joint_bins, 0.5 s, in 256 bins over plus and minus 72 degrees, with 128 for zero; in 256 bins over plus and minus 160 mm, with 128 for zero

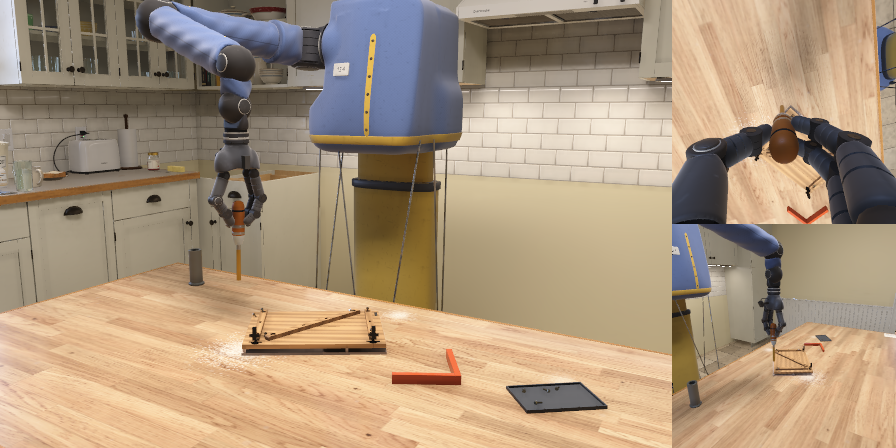R joints 96 16 -111 96 -71 4 8, 750 22 263, -1 -1 -100, -95 33 1, 19, tips 0 -25 175, 15 18 177, -15 15 176. Torso joints 876. Base. Camera 1844 990 523, -83 -52 -19, -53 85 0

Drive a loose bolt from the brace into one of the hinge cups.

125 109 127 100 129 135 116 6 128 128 128 128 128 128 128 128 128 127 128 128 128
